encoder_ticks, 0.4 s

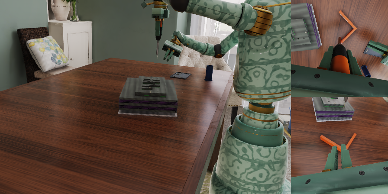R joints 49 27 -36 95 111 -80 -52, 540 -37 124, 7 87 -48, 92 13 37, 9. L joints 115 25 -87 85 144 -123 104, 546 115 275, 0 0 -100, 0 -100 0, 30. Torso joints 243. Base. Camera 108 1447 391, 33 -89 -31, -93 -36 4
2610,2352,1640,3125,3313,1135,1457,9,3361,2335,1057,3011,3688,643,3226,30,243,0,0,2048

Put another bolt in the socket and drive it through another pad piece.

2679,2417,1556,3190,3261,983,1385,10,3352,2528,1068,3144,3704,609,3188,0,244,0,0,2048
